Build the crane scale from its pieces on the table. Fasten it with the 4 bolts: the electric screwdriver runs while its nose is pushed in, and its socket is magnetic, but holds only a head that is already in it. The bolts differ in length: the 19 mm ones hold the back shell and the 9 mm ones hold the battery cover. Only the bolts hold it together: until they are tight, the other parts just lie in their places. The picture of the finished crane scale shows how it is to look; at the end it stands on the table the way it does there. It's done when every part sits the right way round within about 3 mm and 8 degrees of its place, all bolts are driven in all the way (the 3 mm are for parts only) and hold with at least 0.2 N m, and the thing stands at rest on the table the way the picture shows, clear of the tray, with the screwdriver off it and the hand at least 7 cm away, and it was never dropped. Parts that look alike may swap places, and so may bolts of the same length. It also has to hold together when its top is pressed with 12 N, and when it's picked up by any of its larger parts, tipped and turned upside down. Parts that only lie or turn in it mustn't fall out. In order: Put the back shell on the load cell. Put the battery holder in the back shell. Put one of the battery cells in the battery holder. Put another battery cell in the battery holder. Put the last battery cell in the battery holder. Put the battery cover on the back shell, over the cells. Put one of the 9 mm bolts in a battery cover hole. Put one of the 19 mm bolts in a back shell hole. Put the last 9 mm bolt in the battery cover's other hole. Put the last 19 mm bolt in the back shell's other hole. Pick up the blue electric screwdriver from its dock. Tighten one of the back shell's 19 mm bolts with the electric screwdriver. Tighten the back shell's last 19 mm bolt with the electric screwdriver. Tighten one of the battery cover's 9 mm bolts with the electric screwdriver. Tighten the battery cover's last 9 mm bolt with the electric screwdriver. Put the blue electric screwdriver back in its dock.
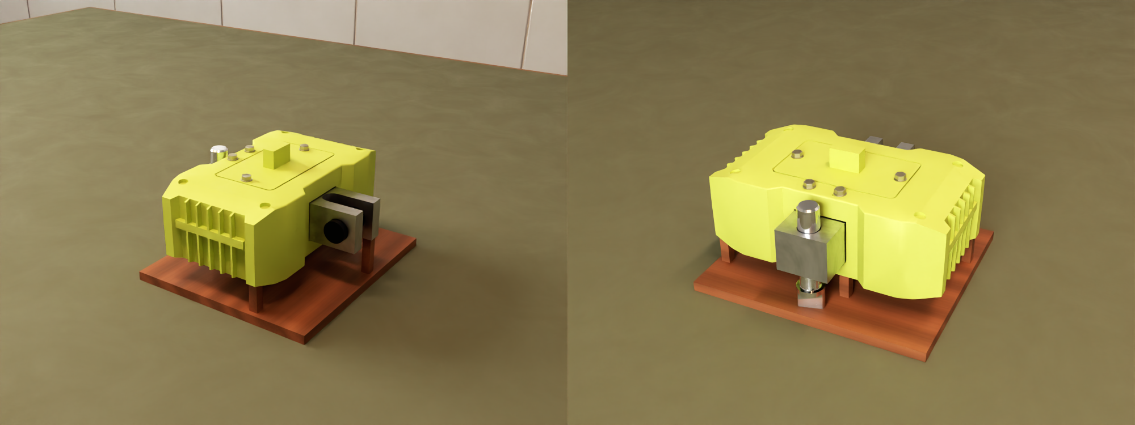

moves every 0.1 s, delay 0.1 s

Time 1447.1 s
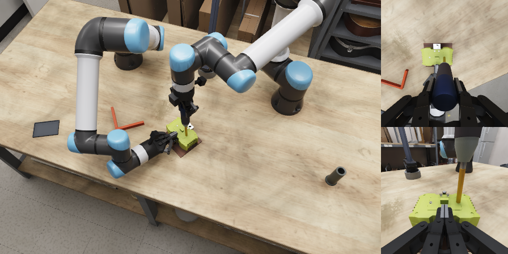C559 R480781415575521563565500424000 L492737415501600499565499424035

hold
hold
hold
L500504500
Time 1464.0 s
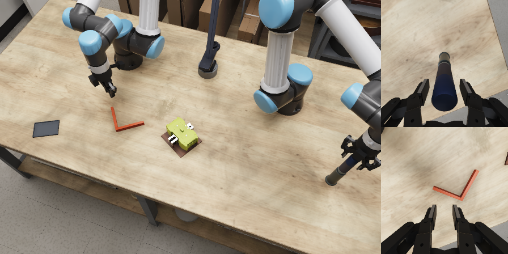C559 R412757454500600500565500424030 L643752371500600500565500424058

hold
L500494500
L500487501
L500477502
L501469503
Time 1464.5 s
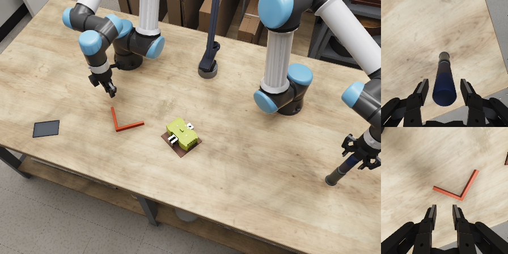C559 R412757454500600500565500424030 L643748371500600500565500424058

L504469510
L506475519
L506482520
L506488516
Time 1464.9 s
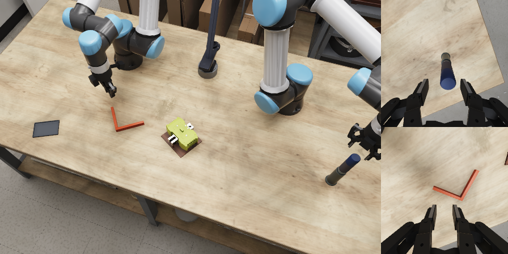C559 R412757454500600500565500424030 L645736377500600499565499424058

L504495509
hold
L500500501
hold
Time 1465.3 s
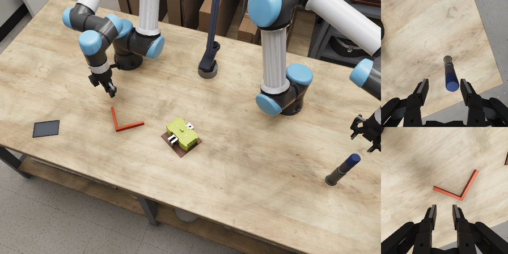C559 R412757454500600500565500424030 L646734380500600500565500424058

hold
hold
hold
hold
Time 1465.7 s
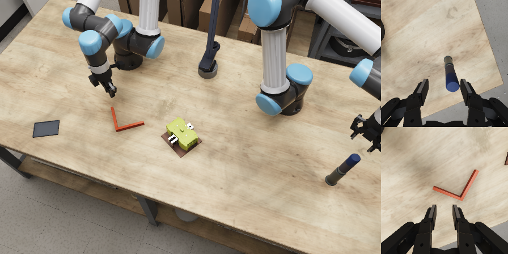C559 R412757453500600500565500424030 L646734380500600500565500424058

hold
hold
hold
hold
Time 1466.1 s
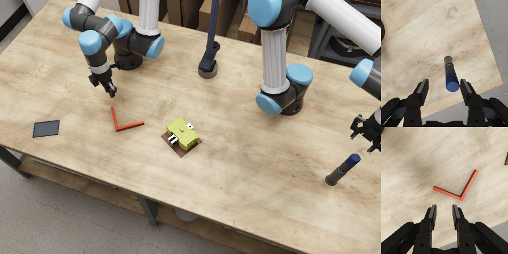C559 R412757453500600500565500424030 L646734380500600500565500424058

done
